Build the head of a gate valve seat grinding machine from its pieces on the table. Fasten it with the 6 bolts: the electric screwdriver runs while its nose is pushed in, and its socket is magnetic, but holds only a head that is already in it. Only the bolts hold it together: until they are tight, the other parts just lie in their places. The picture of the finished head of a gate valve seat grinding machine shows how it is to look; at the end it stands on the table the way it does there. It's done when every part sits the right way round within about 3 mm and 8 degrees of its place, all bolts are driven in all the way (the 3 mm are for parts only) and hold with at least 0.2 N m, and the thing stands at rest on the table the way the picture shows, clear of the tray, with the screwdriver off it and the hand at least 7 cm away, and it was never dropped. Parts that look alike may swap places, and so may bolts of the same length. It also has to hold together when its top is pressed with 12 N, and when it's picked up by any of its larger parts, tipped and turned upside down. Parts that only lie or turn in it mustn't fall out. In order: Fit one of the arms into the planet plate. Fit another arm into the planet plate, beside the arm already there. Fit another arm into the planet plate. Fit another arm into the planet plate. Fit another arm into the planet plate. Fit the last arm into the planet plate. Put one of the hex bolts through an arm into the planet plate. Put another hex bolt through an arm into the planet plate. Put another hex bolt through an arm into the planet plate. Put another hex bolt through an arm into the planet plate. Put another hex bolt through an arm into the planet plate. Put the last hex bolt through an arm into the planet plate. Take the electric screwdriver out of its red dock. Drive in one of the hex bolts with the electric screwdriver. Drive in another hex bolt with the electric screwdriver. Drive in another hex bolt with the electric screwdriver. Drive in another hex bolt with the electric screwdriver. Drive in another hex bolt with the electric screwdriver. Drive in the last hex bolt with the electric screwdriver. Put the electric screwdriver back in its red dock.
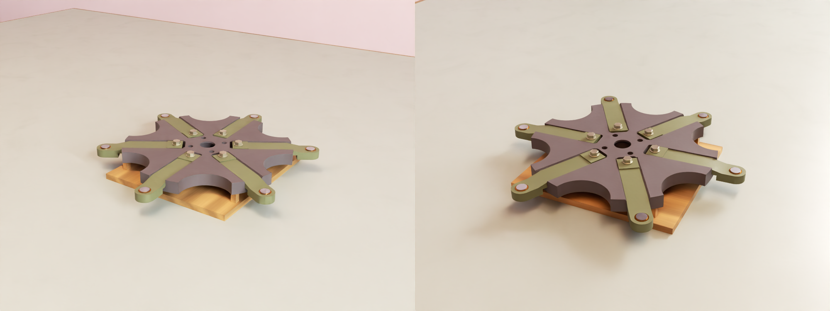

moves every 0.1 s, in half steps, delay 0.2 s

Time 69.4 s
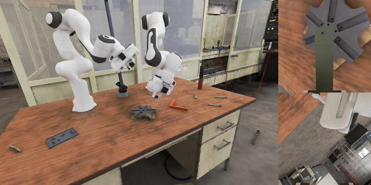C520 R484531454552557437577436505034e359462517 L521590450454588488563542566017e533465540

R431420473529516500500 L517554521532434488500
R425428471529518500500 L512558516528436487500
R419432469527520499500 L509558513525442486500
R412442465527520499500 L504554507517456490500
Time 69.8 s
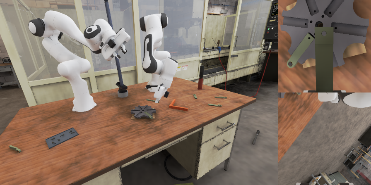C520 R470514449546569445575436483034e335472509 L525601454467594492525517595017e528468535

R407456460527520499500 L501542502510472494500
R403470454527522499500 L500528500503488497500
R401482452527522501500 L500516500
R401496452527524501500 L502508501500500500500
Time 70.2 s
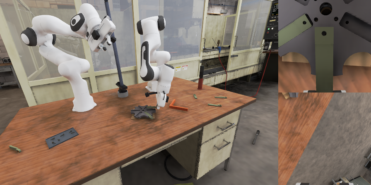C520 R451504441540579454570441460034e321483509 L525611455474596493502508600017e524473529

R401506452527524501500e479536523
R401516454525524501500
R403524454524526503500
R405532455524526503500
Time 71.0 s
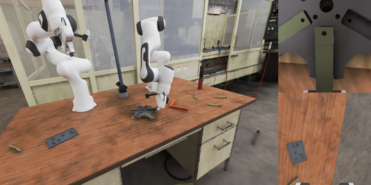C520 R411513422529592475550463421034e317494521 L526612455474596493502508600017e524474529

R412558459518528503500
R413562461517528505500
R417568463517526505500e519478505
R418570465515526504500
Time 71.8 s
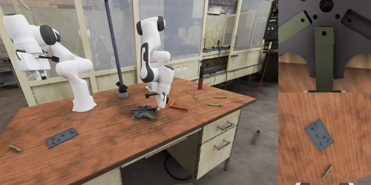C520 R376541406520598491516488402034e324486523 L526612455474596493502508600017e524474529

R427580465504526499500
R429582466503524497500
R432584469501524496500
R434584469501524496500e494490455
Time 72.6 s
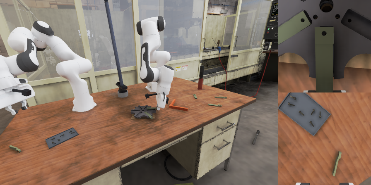C520 R347576392524597492482496402034e323481505 L526612455474596493502508600017e524474529

R441590473502520499500
R447590475502518501500
R454584477502514501500
R466568482501510502500
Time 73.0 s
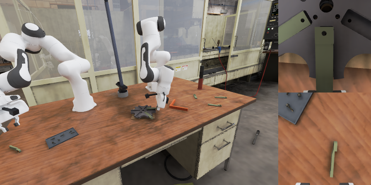C520 R336596386525596491469499405034e317487492 L526612455474596493502508600017e524474529

R478550490501508502500
R489530495
R494518500
R498508501
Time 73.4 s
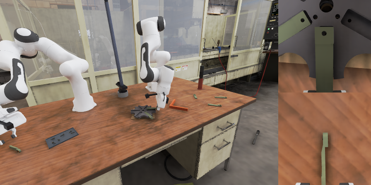C520 R331607384525596491464501407034e313493485 L526612455474596493502508600017e524474529

hold
hold
hold
hold
hold
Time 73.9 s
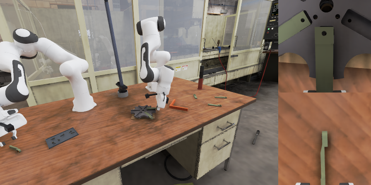C520 R331608384524597491464500407034e313493485 L526612455474596493502508600017e524474529

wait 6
L500504500
L500510500
L501512498
L499510498500502500500
L498508499
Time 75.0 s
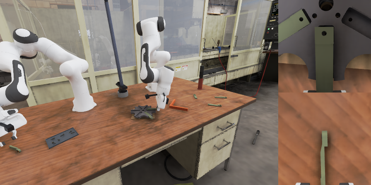C520 R331608384524597491464500407034e313493485 L526613455474596493502508600017e523475527

L500506500
L499504502
L501504504
L500504506501500498500
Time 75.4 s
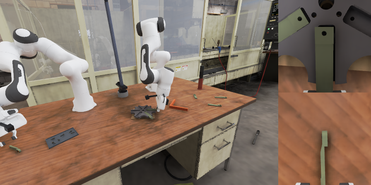C520 R331608384524597491464500407034e313493485 L526614455474596493503508600017e523476527

L501506504
L501506502504500499500
L499508502506500500500
L499510502507500498500
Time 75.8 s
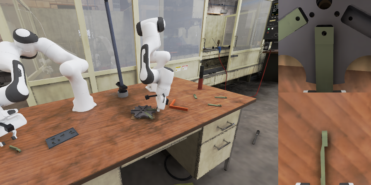C520 R331608384524597491464500407034e313493485 L526614455474596494503507600017e523475527

L498512501507500498500
L498514501509500498500
L498514501
hold
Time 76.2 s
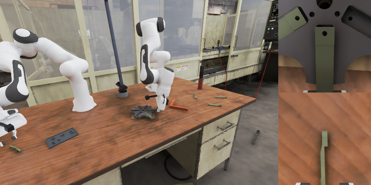C520 R331608384524597491464500407034e313493485 L526615455474597499503502600018e523476526

L499510502
hold
hold
hold
hold
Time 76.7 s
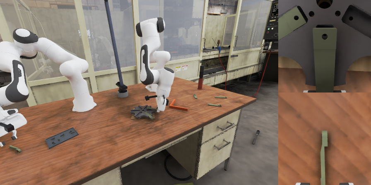C520 R331608384524597491464500407034e313493485 L526615455474597499503502600017e522476526

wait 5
L499508502501500496500
L499504502499498489500
L501498502497498481500
L501492502493498471500
L502488499492498469500
L501488498492498475500
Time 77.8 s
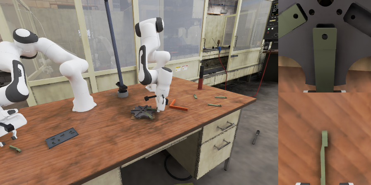C520 R331608384524597491464500407034e313493485 L526615455484599498502503600017e518476528

L502492499494500484500
hold
hold
hold
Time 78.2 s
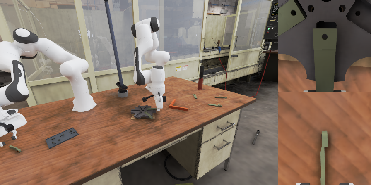C520 R331608384524597491464500407034e313493485 L526613455500600492502508600017e513476531

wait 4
L500500500
L498504499
L498508499
L500508500
L502504499
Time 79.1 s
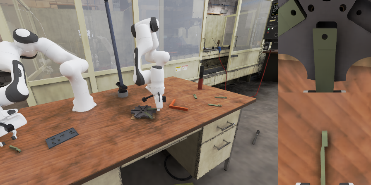C520 R331608384524597491464500407034e313493485 L526613455500600493502507600017e512477530

L500502500
L499500502
L499502504
hold
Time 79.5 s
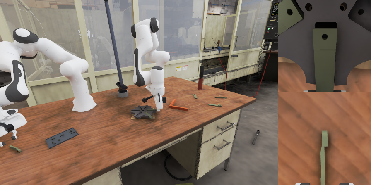C520 R331608384524597491464500407034e313493485 L526614455499600492503508600017e513477530

L499502502504500501500
L499504502506500500500
L498504499506500500500
L498504499506500500500
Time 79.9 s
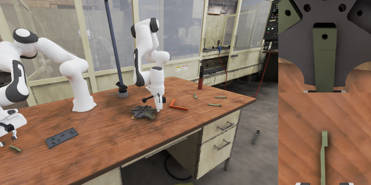C520 R331608384524597491464500407034e313493485 L526615455499600494502506600017e512477530

L500504500506500500500
L500504500504500499500
hold
L500502500
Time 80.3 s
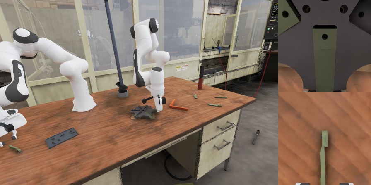C520 R331608384524597491464500407034e313493485 L526616455500600499502501600017e511478529

L500502500500500500500
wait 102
R498504499 L500500500500500500514
R490518506500498500500 L500500500500500500513
R485534510500496500500
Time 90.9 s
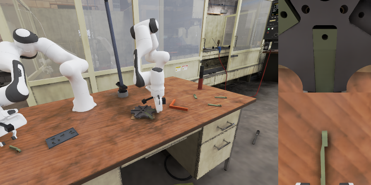C520 R331608384524597491464500407034e313493485 L526616455500600499502501600017e511478529

R487540509500496500500
R495538503
R498528501
R500518500
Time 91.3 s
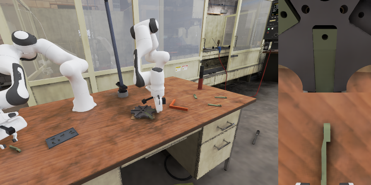C520 R328615385525597491466500406034e310498483 L526616455500600500502500600026e511478529

R498508499
hold
hold
R500500500500500500466
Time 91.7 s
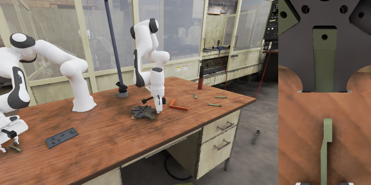C520 R328619385524597491466500406034e310500482 L526616455500600499502501600030e511478529

hold
hold
hold
hold
hold
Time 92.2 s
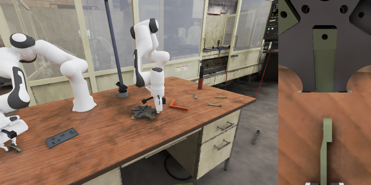C520 R328619385524597491466500406007e310500482 L526616455500600499502501600030e511478529

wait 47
R500494500 L500494500
R499474502 L501476498
R503452503 L499458498495504505504e513472527
R512438503 L497446497481512517500
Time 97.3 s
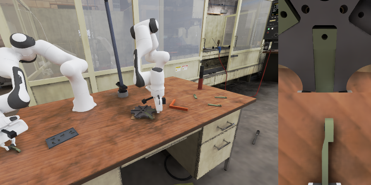C520 R328618386525597491466500406007e310498483 L526615455500600500502500600030e512477530

R523434506501500498500 L496442499470520527500
R528438510502500499500 L498444499465522528500
R530446512 L494452500466520524500
R532452513502500499500 L495460503467518520500
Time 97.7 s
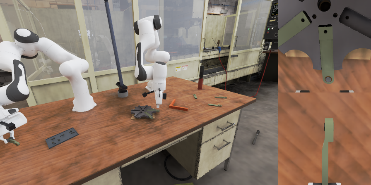C520 R331605387524597491465500406007e315490489 L525603455485598484512518598034e524468537

R534454513 L493464502469516521500
R537452515502502499500 L494464500467516522500
R541452518 L492460498465518521500
R544450521503500497500 L493456496461518520500
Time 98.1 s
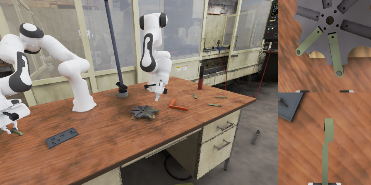C520 R338594390525597492465502406007e320483494 L524594456467587463520544587034e532464543

R556442524503500497500 L491448495452520524500
R567432527502502499500 L491438495441520527500
R573432528504502499500 L488430492436520528500
R573434528 L482428489437516524500
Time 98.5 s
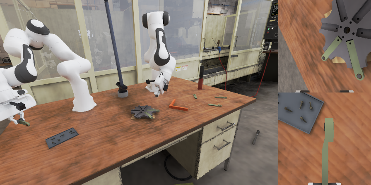C520 R349582394525597494464503407007e327477503 L522584455449564443522574564034e538460551

R577434528505500497500e506506545 L478446482451510520500
R580436526505502497500 L477470477468506512500
R584440527505502497500 L481490480483504508500
R588446528505502497500 L485498486
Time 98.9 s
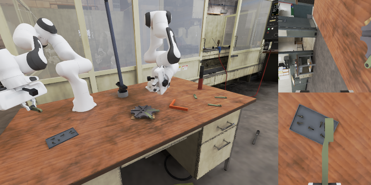C520 R366568401525597496463506408007e330476512 L518571452436529429514595527034e541459553

R587450530 L491502493
R588454533505500497500e489514509
R590458535505500495500 L500502500
R594464536505502495500
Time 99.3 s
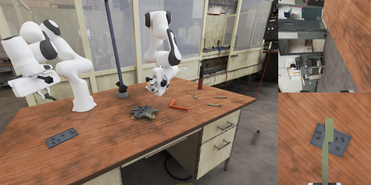C520 R384557407525597498461509408007e330478517 L516570449434524429512597522034e540460551

R594466534505502497500
R596470537505500497500
R598476537505500497500e495496472
R598480537503502497500
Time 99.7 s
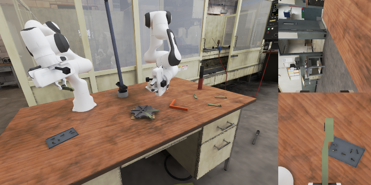C520 R404549415526597502459513410007e330477515 L516570449434524429512597522034e540460551

R600484538505502497500
R600490538505500495500
R598496537504500495500
R598502535504502495500e526474449
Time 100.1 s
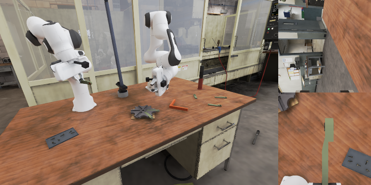C520 R425546424527596505458516411007e332473507 L516570449434524429512597522034e540460551

R600508538
R601512538503502497500
R601518538504502495500
R600522536
